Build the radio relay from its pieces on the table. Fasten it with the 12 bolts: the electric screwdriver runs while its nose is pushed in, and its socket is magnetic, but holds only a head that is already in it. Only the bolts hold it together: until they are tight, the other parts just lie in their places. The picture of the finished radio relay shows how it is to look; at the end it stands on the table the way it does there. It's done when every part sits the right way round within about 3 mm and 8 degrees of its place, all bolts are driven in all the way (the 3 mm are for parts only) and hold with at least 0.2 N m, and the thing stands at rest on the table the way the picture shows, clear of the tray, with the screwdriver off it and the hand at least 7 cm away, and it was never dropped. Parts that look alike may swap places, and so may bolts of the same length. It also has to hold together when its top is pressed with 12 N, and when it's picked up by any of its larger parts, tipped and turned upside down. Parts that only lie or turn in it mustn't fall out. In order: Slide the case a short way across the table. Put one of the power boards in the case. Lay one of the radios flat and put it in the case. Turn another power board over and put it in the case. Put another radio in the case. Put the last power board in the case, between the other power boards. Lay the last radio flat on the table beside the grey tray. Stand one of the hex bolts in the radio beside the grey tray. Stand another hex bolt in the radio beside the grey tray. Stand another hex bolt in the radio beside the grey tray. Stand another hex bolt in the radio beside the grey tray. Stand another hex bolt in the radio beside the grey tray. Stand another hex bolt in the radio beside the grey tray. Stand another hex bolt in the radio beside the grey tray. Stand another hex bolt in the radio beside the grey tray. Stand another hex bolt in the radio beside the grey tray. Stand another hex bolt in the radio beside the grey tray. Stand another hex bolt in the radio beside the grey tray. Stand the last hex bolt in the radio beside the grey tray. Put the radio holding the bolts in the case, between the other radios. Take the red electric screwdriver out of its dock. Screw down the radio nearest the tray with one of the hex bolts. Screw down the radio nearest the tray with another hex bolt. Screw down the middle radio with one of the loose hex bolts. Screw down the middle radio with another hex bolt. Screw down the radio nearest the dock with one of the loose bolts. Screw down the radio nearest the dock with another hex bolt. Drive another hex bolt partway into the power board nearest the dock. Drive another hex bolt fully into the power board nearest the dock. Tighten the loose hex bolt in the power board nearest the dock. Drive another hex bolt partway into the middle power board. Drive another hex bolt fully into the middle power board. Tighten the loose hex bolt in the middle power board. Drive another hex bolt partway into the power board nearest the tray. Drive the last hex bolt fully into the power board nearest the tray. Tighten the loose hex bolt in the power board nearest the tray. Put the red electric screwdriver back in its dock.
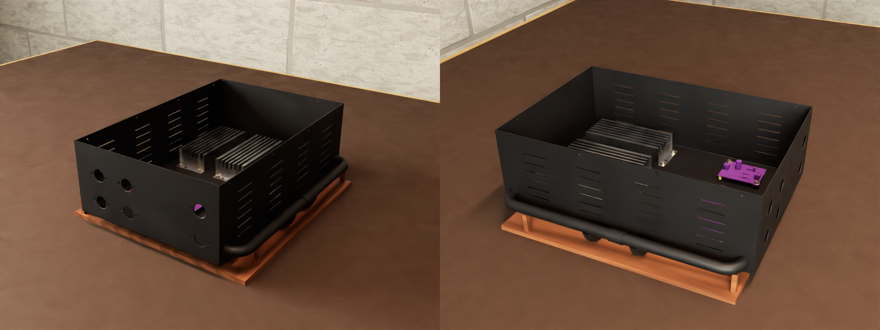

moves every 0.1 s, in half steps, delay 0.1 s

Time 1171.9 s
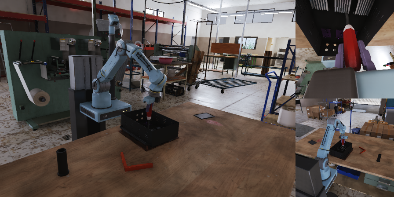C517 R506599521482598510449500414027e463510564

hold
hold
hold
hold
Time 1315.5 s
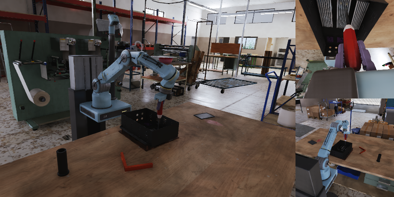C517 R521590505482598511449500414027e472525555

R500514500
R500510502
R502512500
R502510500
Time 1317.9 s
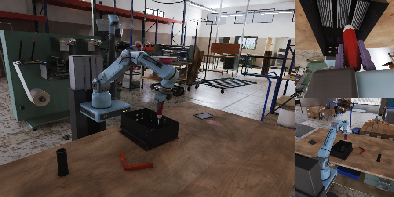C517 R521589505482598511449500414027e472524555

R481496535
R467496551
R456496565
R453498574
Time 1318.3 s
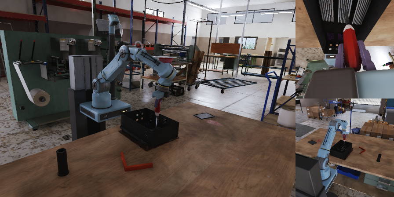C517 R517588512482598511449500414027e468516560

R449500582
R445500581
R445500583
R449500584
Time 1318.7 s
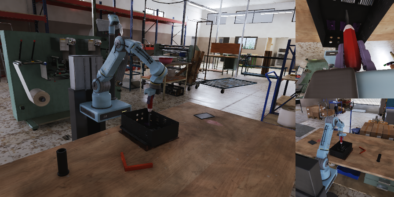C517 R506589529482598511449500414027e458503571

R454500576
R459498563
R470500547
R479500533
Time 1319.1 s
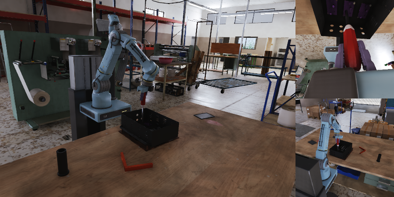C517 R495589546482598511449500414027e450494581

R489500516
R497498505
hold
hold
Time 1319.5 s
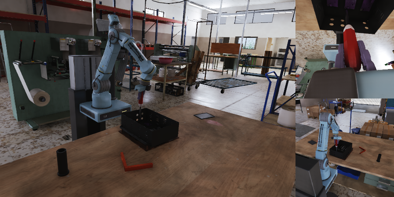C517 R492589550482598511449500414027e447492584

hold
hold
hold
hold
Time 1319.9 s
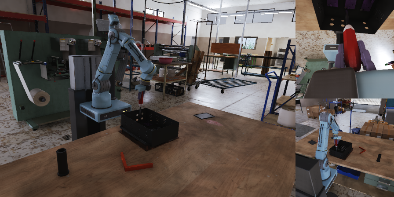C517 R492589550482598511449500414027e447492584

hold
hold
hold
hold
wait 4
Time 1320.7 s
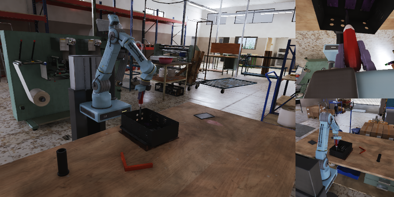C517 R492589550482598511449500414027e447492584

hold
hold
hold
hold
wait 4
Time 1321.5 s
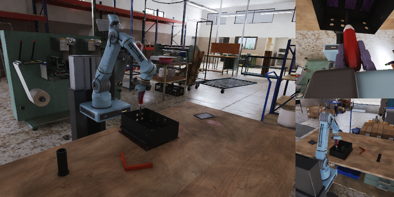C517 R492589550482598511449500414027e447492584

hold
hold
hold
hold
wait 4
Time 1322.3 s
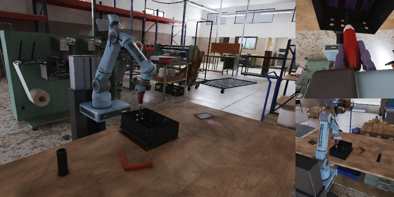C517 R492589550482598511449500414027e447492584

hold
hold
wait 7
R500500500
R500508500
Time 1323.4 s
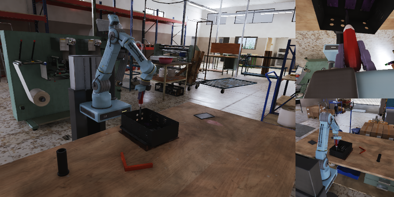C517 R492589550482598511449500414027e447492584

R500516502
R500522502
R500524500
R500518500
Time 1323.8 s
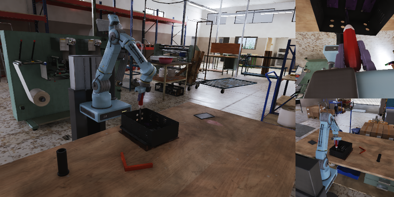C517 R492592550482598511449500414027e449493583

R500510500
R500504500
R500504500
R500504500
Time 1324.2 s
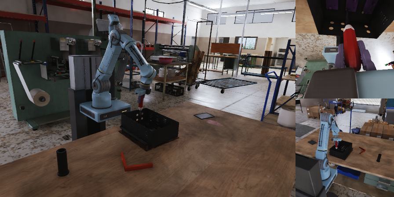C517 R492595550482598511449500414027e450494582

hold
hold
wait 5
R500500500
R500502500
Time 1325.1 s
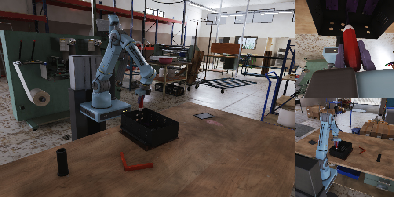C517 R492596550482598511449500414027e450494582

R500502500
R500502500
R500502500
hold
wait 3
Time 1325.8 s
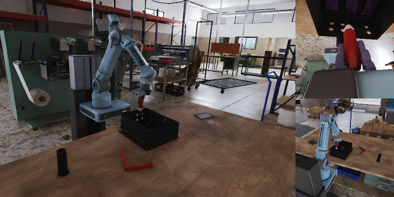C517 R492597550482598511449500414027e451494581

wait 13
R500498500
R500496500
hold
R500500500
R502502500
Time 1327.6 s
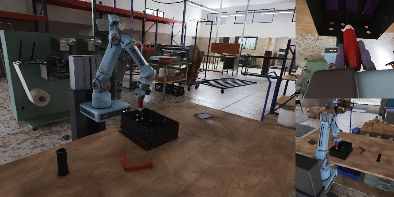C517 R492596550482598511449500414027e450494582

R500502500
R500502500
hold
hold
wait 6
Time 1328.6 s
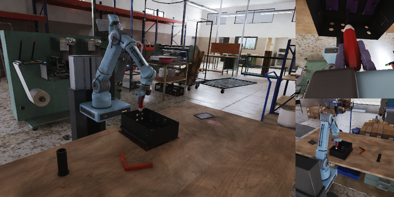C517 R493597550482598511449500414027e451495581

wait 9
R500504500
R500506500
R500508500
R500510500
R500510500
hold
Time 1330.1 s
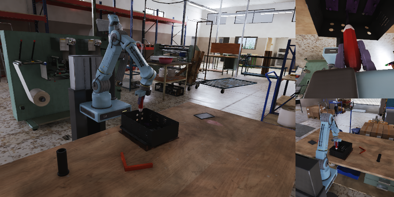C517 R493598550482598511449500414027e451495581

hold
R500508500
hold
hold
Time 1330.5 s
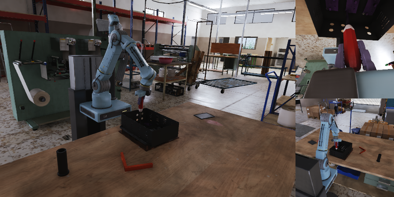C517 R493598551482598511449500414027e451495581

hold
R500508500
hold
hold
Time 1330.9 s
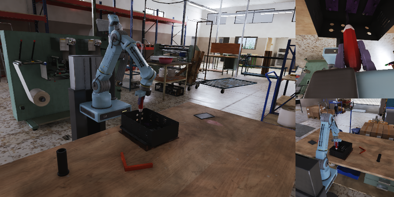C517 R493598551482598511449500414027e451495581

hold
R500508500
hold
hold
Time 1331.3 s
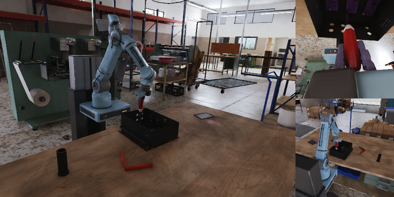C517 R493598551482598511449500414027e451495581

hold
hold
hold
hold
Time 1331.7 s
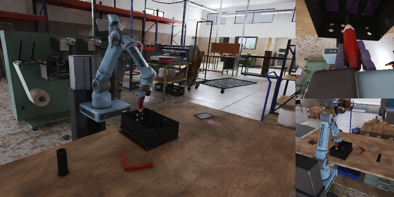C517 R493598551482598511449500414027e452495581

hold
R500508500
hold
hold
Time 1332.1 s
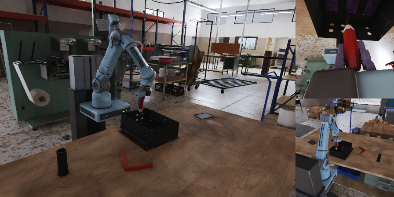C517 R493598551482598511449500414027e452495581

hold
hold
hold
hold
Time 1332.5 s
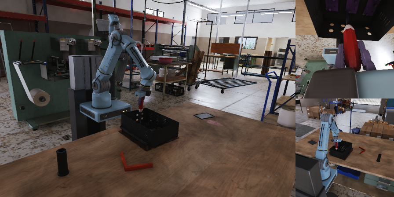C517 R493599551482598511449500414027e452495581

hold
hold
R500508500
hold
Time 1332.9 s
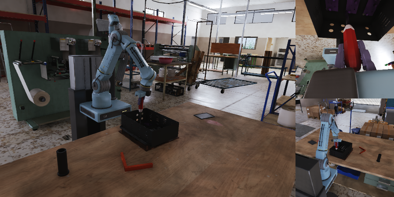C517 R493599551482598511449500414027e452495581

hold
hold
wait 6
R500504500
R500500500
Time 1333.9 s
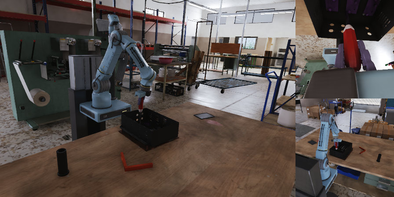C517 R493599551482598511449500414027e452495581

R500498500
R498498500
hold
hold
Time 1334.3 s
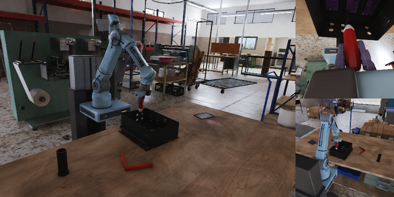C517 R492598551482598511449500414027e451495581

hold
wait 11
R500500500
R500490500
R501480494
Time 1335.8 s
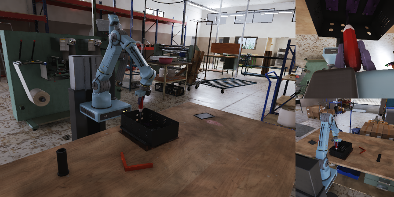C517 R492598550482598511449500414027e451495581

R501472474
R504476450
R505488436
R504498440
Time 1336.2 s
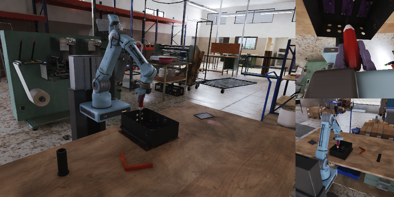C517 R493593543482598511449500414027e450495580

R502512462
R500520482
R501520494
R500516500
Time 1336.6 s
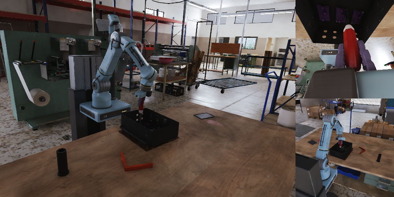C517 R493596536482598511449500414027e452498574

R500514502
R500514502
R500514500
hold
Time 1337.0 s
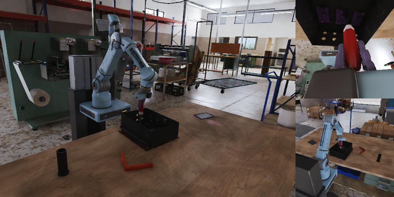C517 R493598536482598511449500414027e454499574

hold
hold
R500508500
hold
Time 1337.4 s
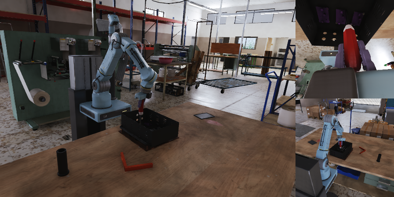C517 R493598536482598511449500414027e454499573

hold
hold
R500508502
hold
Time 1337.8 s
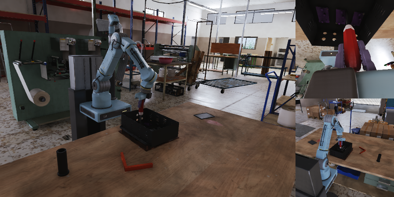C517 R494598536482598511449500414027e454499573

hold
hold
R500508500
hold
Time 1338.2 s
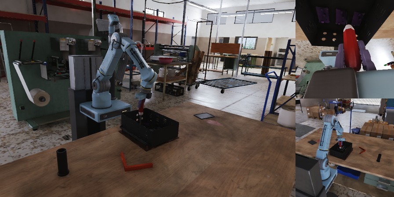C517 R493598536482598511449500414027e454499573

hold
hold
hold
hold
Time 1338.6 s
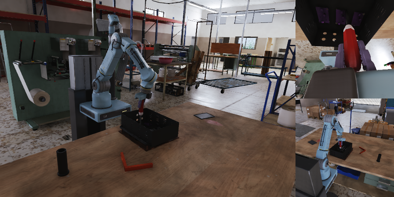C517 R494599536482598511449500414027e454499573

hold
hold
hold
R500508500
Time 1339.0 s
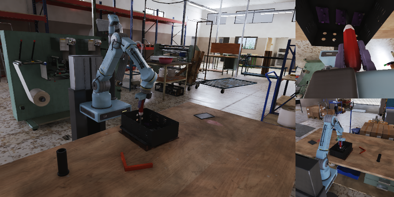C517 R494599536482598511449500414027e454499573

hold
hold
hold
hold
R500504500
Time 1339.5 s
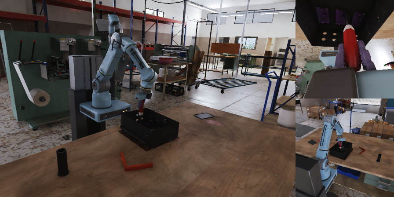C517 R494599536482598511449500414027e454499573

R500500500
R498498500
R498498500
hold
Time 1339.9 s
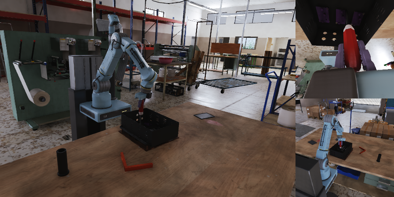C517 R493598536482598511449500414027e454499573

hold
hold
hold
hold
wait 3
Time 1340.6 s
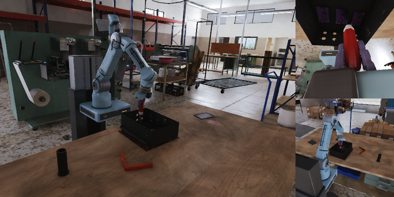C517 R493598536482598511449500414027e453499574

R500502500
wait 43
R500500500
R500490500
R500476502
R497450504
R503438496
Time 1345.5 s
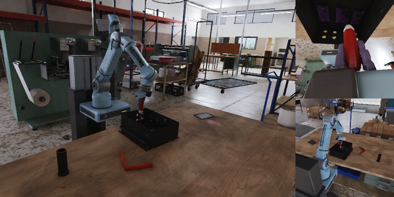C517 R493594536482598511449500414027e452498574

R523442476
R545460456
R562480443
R569494438
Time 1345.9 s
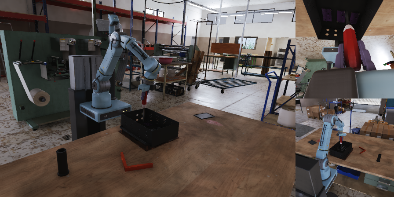C517 R500583530482598511449500414027e452498574

R572500437
R567500438
R566498438
R563500441
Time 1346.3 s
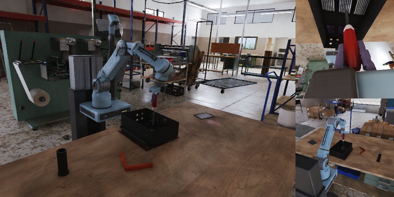C517 R515583516482598511449500414027e464510564

R557502450
R547502458
R535500468
R520500480
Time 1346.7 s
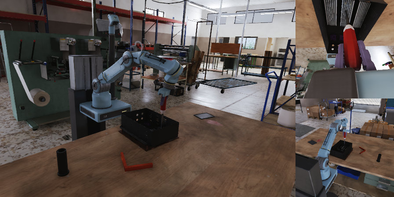C517 R526583505482598511449500414027e474527555

R507500493
hold
R500498500
hold
hold
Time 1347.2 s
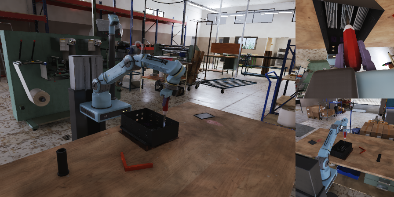C517 R528583504482598511449500414027e477532553

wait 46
R500502502
R499510504
R497520504
R497528504
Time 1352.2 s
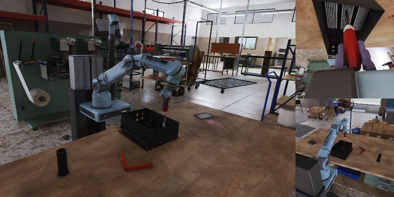C517 R528585504482598511449500414027e477532553

R497530504
R498524502
R498518500
R500514500
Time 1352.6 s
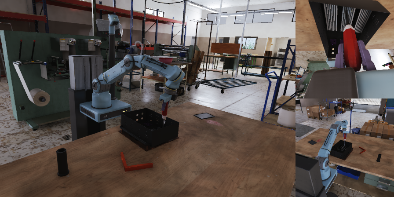C517 R528591505482598511449500414027e476531553

R502510502
R502512502
R502512500
hold
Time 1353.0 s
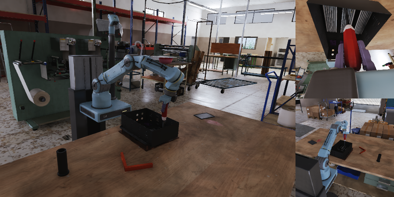C517 R528593505482598510449500414027e477531554

hold
hold
hold
hold
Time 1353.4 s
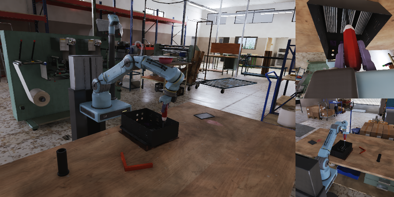C517 R528593505482598510449500414027e477532553

hold
hold
hold
hold
